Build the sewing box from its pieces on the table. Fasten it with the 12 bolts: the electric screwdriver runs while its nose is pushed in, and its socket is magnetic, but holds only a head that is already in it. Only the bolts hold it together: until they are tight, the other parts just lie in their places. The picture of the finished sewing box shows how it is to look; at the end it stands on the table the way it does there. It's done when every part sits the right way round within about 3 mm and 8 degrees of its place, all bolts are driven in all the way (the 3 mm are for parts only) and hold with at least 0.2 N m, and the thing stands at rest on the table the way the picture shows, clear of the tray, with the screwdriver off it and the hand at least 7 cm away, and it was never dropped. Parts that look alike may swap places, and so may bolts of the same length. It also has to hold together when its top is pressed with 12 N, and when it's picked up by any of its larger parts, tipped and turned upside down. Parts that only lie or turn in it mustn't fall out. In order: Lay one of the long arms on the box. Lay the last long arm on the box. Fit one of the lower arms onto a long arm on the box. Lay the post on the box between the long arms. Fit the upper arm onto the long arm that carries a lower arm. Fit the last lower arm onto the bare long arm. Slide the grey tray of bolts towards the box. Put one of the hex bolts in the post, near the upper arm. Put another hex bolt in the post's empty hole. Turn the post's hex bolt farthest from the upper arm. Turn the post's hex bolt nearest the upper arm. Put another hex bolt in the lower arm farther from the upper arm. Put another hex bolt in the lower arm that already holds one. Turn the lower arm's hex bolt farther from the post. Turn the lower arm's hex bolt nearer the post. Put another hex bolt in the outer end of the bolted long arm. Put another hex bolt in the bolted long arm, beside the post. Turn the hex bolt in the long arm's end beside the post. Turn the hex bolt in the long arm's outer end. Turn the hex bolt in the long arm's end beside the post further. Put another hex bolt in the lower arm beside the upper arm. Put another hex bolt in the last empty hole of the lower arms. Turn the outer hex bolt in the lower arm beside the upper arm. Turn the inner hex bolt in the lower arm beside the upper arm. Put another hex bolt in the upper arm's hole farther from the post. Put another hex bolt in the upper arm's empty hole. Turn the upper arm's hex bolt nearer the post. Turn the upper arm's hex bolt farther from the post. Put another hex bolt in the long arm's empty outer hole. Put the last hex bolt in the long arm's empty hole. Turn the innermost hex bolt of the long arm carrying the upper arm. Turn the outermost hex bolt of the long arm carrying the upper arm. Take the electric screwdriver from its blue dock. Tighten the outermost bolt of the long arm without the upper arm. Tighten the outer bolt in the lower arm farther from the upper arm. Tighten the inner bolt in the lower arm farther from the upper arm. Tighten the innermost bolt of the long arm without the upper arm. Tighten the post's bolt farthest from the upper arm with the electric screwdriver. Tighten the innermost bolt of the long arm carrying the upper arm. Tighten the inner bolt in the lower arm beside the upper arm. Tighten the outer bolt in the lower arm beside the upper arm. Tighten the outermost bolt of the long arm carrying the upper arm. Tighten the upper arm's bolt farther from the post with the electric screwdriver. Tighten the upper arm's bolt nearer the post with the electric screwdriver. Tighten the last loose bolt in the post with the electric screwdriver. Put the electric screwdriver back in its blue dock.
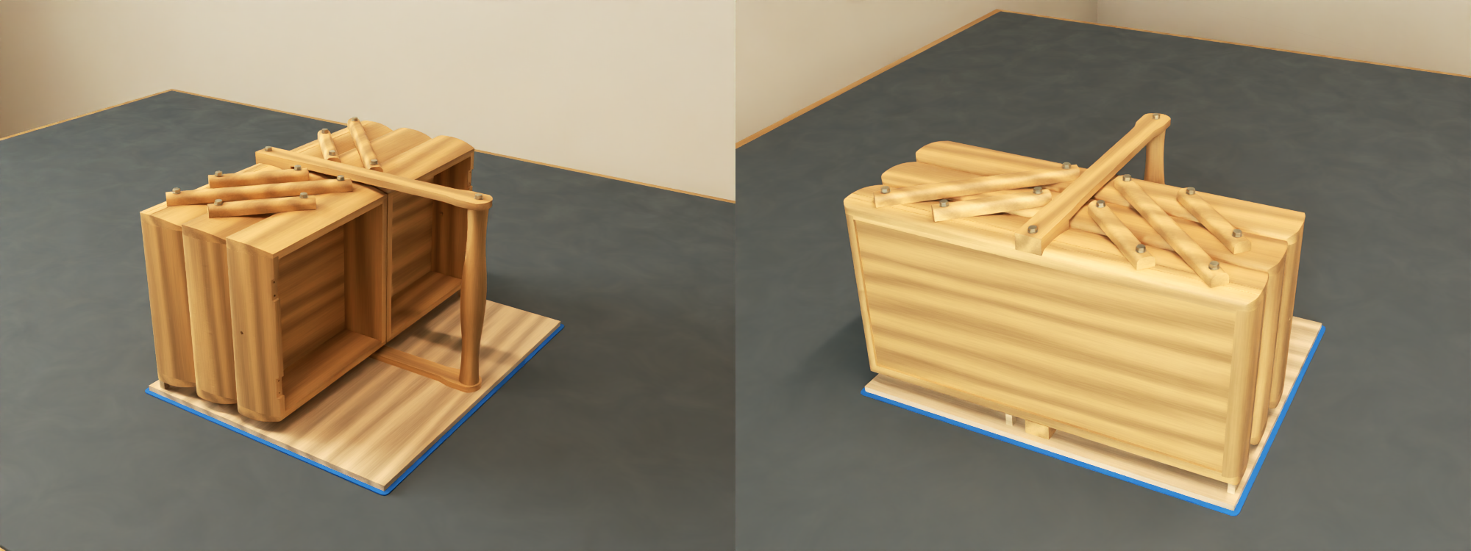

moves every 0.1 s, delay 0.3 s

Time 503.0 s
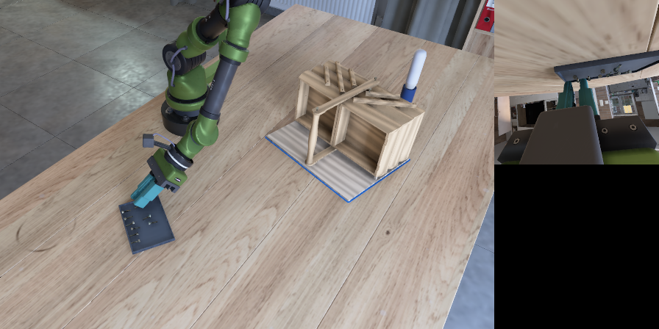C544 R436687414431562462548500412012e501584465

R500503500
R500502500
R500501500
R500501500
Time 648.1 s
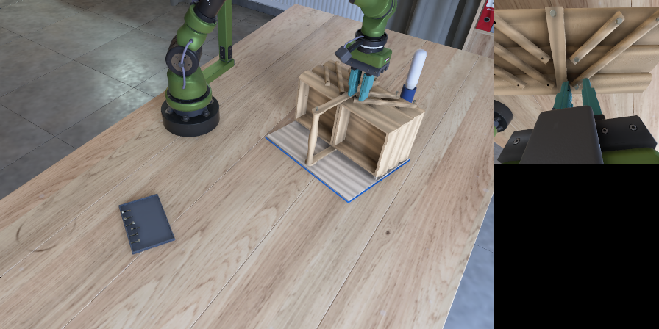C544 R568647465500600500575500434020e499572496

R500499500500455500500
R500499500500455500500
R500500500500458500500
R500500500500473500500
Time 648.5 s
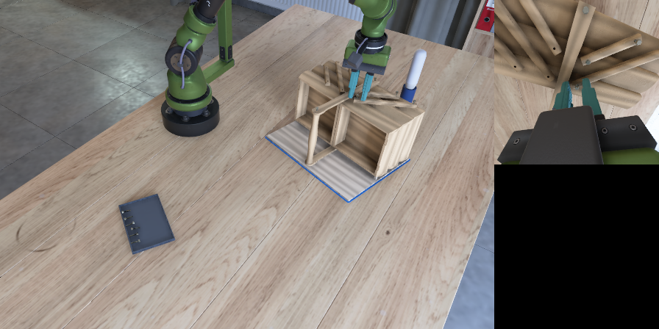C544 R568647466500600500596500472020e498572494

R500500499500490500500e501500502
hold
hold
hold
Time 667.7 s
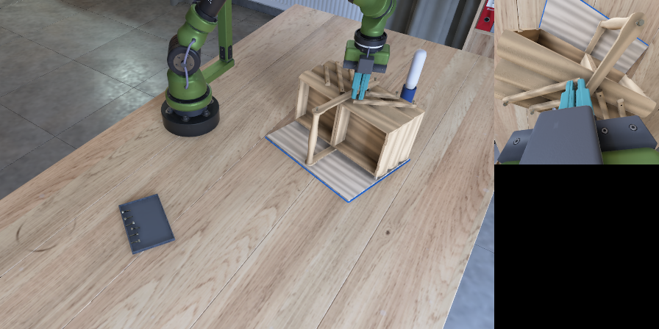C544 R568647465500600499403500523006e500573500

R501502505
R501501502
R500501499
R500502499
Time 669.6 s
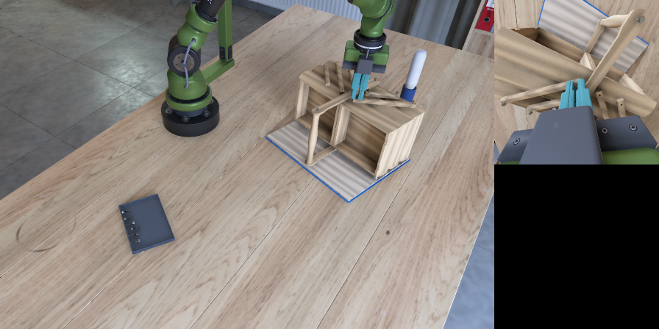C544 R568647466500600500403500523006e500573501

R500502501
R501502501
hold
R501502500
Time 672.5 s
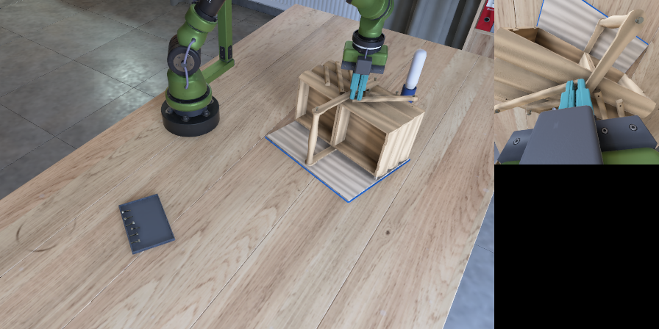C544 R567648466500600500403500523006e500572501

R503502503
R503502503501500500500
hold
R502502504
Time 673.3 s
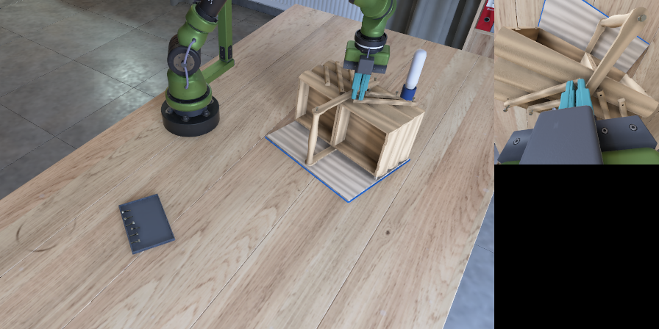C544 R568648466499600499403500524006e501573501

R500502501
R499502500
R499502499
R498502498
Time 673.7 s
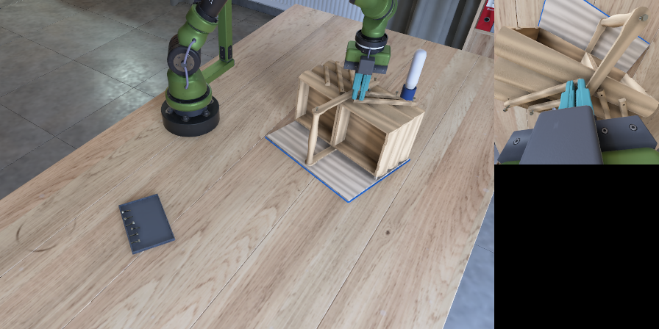C544 R569648466500600500403500524006e501573501

R497502498
R496502497
R496502496
R496502495
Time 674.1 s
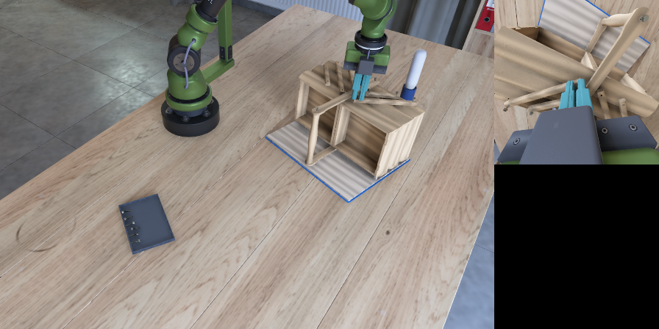C544 R568648466500600501403500523006e501573500

R495502494
hold
R497502495
R498503496
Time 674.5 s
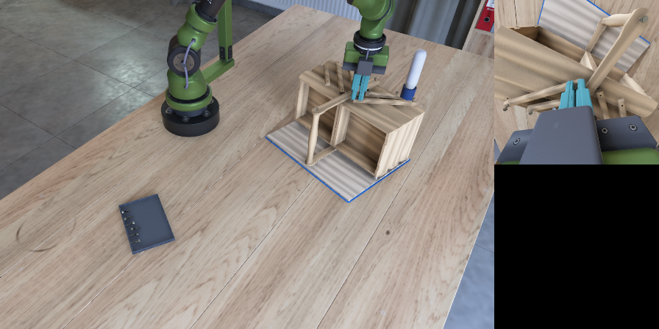C544 R568648466501600501403501523006e500573500

R500503497
R501502498
R501502499
hold
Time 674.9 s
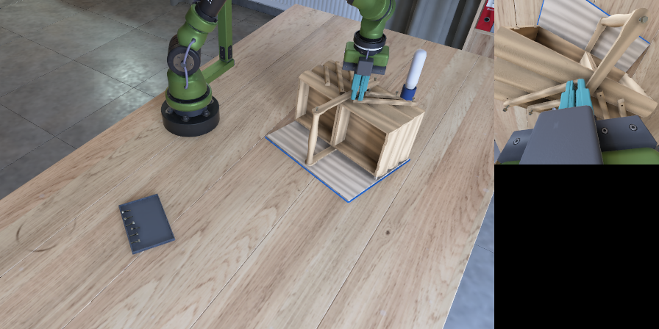C544 R568648466500600501403500523006e500573500

R500502500
hold
hold
R499502501
hold
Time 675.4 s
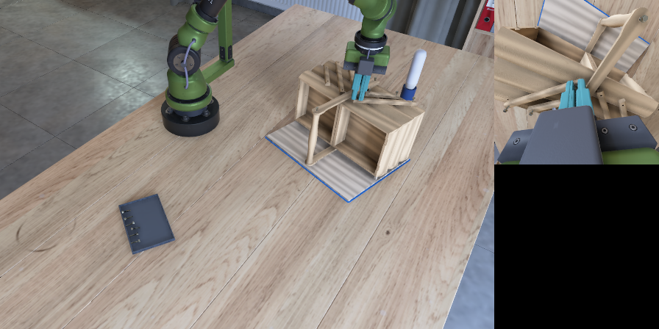C544 R568648466500600500403500524006e501573500

hold
R498502501
R498502503
hold
R498502504
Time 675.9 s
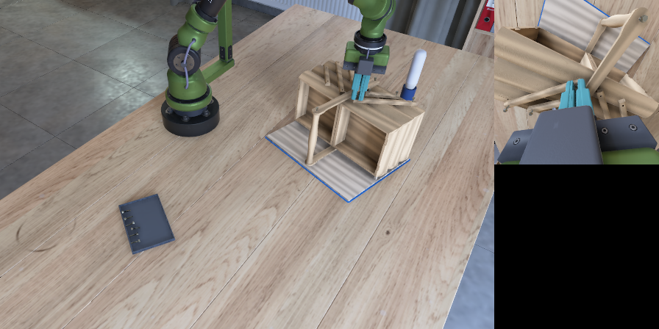C544 R568648466500600500403500524006e500573501

R498503505
R500500500500500500500
hold
hold
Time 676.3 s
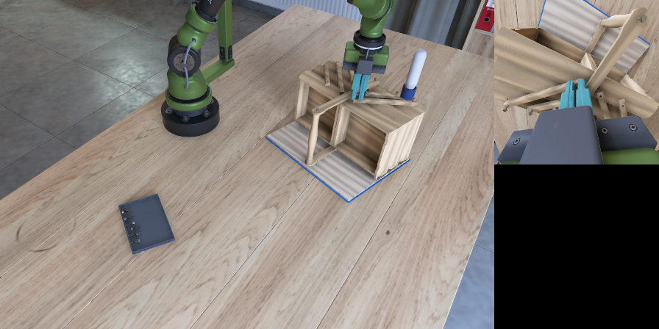C544 R568648466501600499403501524006e500572501

hold
hold
hold
hold
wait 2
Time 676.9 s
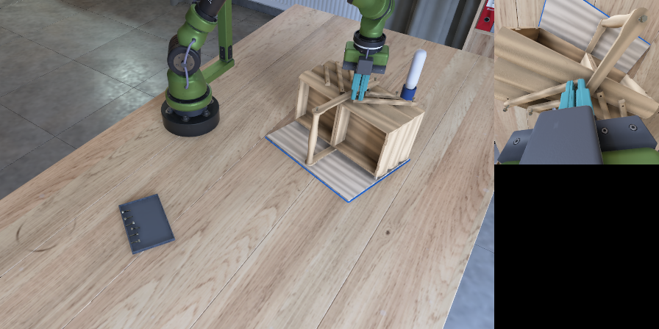C544 R568648466501600499403501524006e500572501

hold
R500499500
R500498500501500501500
hold
R500497499
R501497499
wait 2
R500500500500500500514
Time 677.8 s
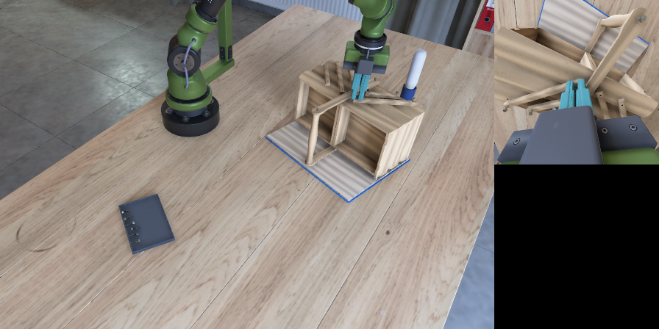C544 R568647466500600500403500524006e500573501

hold
hold
hold
hold
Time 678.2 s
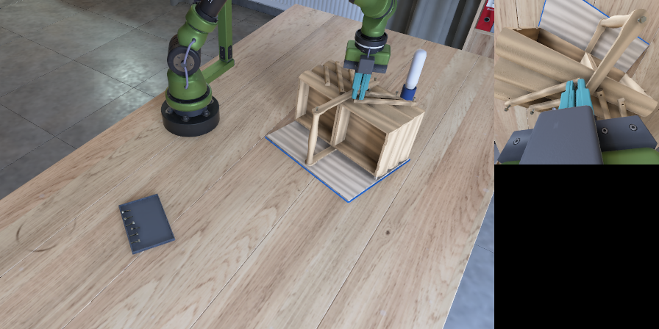C544 R568647466500600500403500524006e501573500

hold
R500500500500490500500
R499500500500470500500
R499500499500453500500
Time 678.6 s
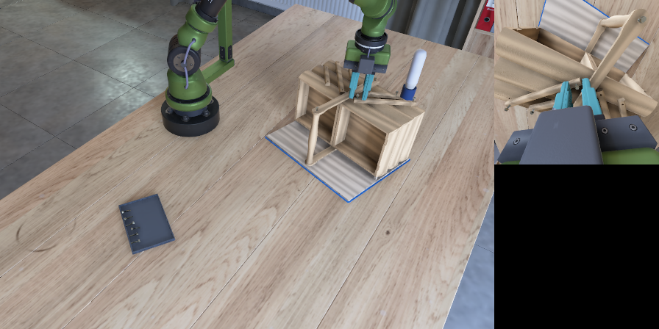C544 R568647466500600500403500523020e501573500

R500500499500447500500
R500499500500446500500
R500499500500445500500
R500500500500445501500
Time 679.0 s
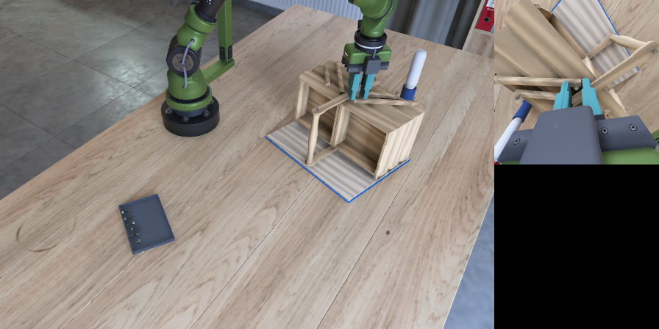C544 R568647466500600500403500475020e500572498

R501500501500446501500
R500500501500446500500
R500500500500446500500
R500500499500446500500
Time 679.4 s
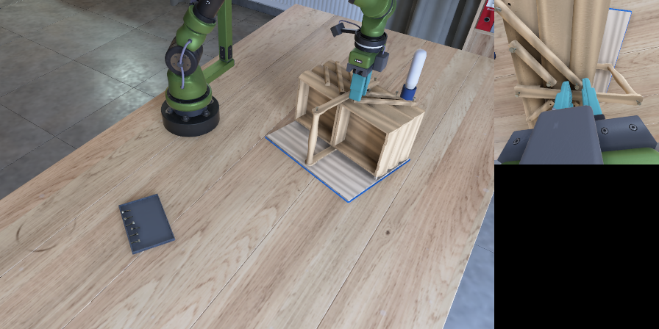C544 R568647466500600500451500413020e498572495

R500499499500446500500
R500499500500446500500
R500500500499446500500
R500501500500446500500
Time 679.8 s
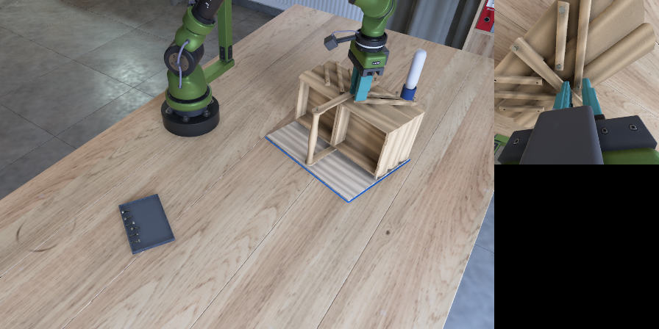C544 R568647466500600500528500404020e497571491

R500501500500446500500
R500500500500446500500
R500500500499446500500e499500497
R500500500500456500500
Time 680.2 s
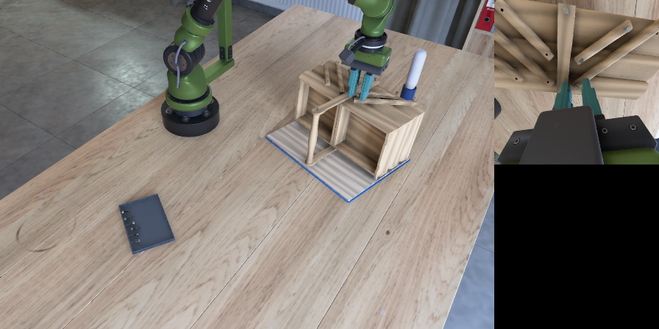C544 R568647466500600500588500453020e496571488

R500500500500477500500
R500500500500493500500
hold
R500500500
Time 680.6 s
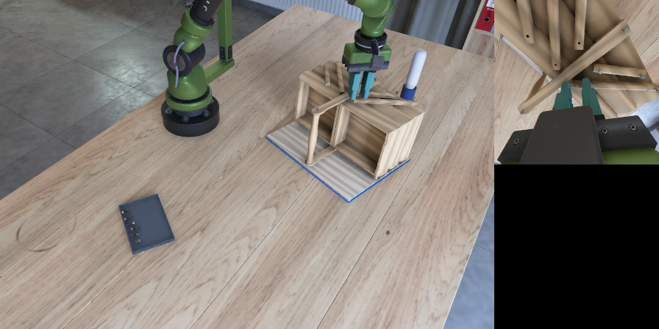C544 R568647466500600500598500520020e495571486

hold
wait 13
R500500500498500500500
R500501500496500499500
R500501500496500499500
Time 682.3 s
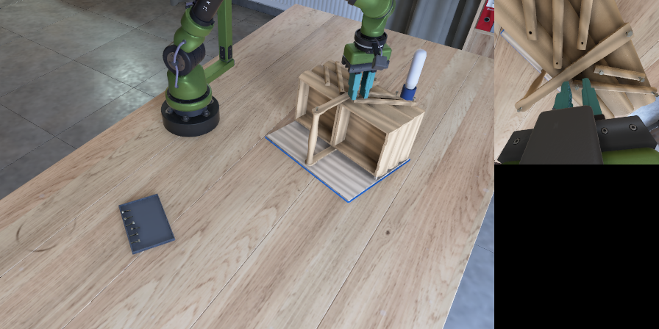C544 R568647466500600500598500522020e495571486

hold
hold
R500500500500500500480
hold
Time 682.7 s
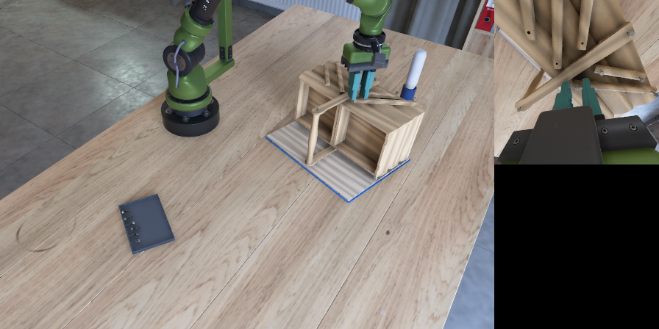C544 R568647466501600496598500522020e494571487

hold
hold
hold
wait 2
R500500500502500500500
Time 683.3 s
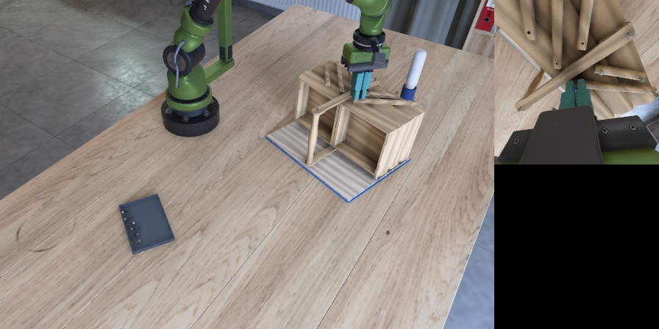C544 R568647466501600495598500522006e494571487

R500501499504501501500
R499501499504515501500
R499501500502536500500
R499501500500548500500
R499501500500551500500
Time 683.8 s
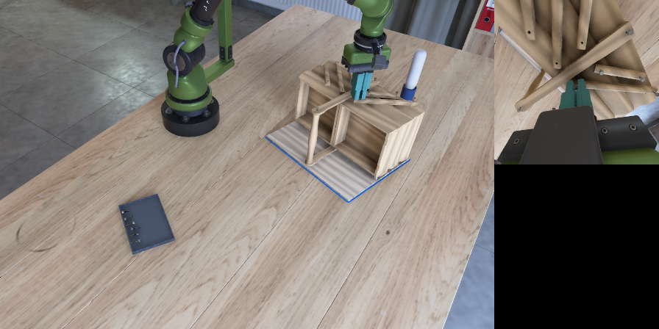C544 R568647466500600499598500519006e495571486

R499501500501552500500
R499501500500552500500
R500501500500552500500
R500501500500552500500
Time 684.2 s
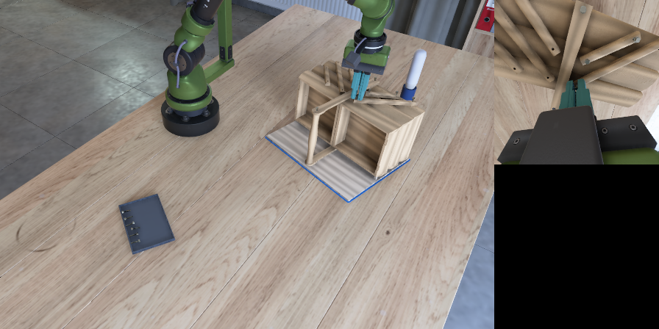C544 R568647466500600500588499452006e496571488

R500501500501552500500
R500501500501552500500
R500501500500552500500
R500502500500552500500
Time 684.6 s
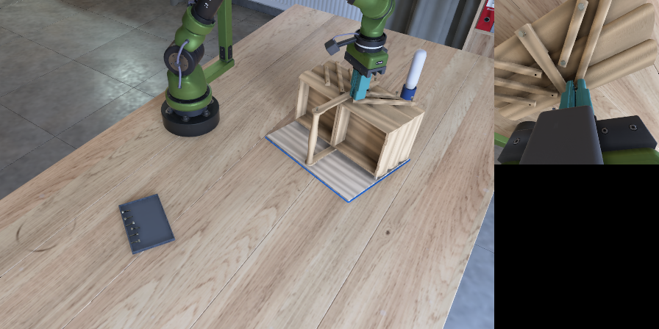C544 R568647466500600500530500405006e496571491

R500502500500552500500e505502510
R500502500500552500500
R500502501500552500500
R501502501501551500500
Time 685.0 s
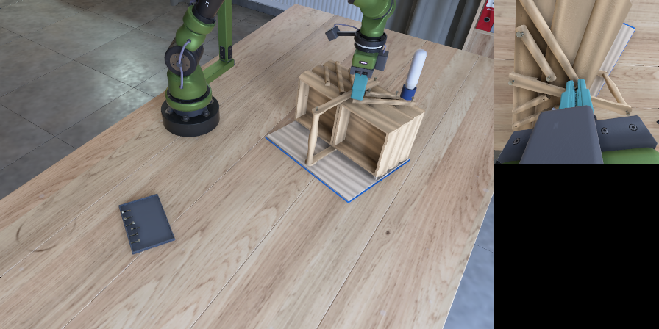C544 R568647465500600500455500411006e497571493

R501502501501551500500
R501502501500552500500
R500502501500552499500
R500501500500552499500
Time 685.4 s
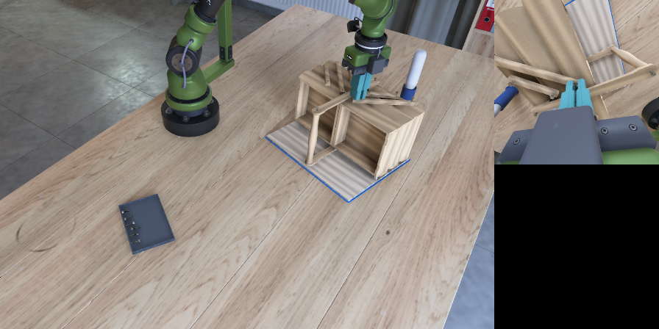C544 R568647465500600500406500466006e499572497

R500501500500552500500
R500501500500552500500
R500501500500552500500
R500500500500552500500e507505513
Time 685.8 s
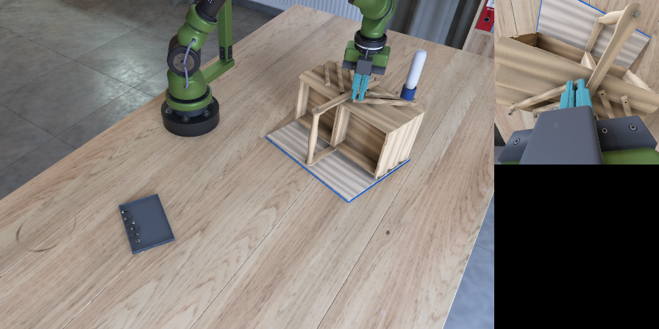C544 R568647465500600500409500541006e501573500

R501500500500551500500
R501500501500551499500
R500500501500552499500
R500500500500551500514
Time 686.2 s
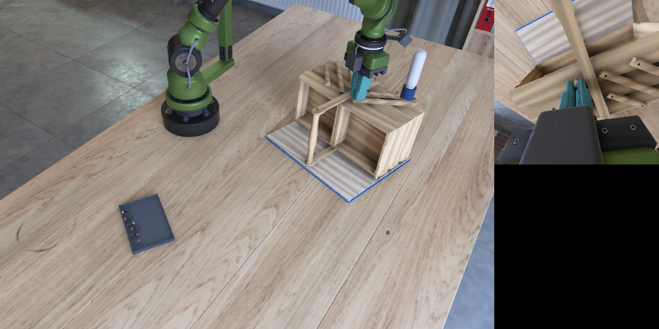C544 R568647465500600500463500593006e503574505

R500500500500537500500
R500500500500516500500
hold
hold
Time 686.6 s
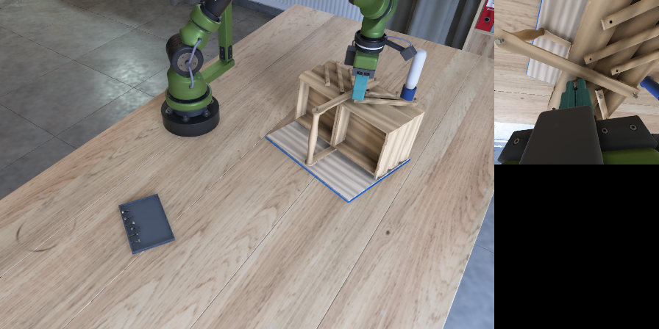C544 R568647466500600500535500594006e505577510

hold
hold
R500500500500485500500
R500500500500464500500
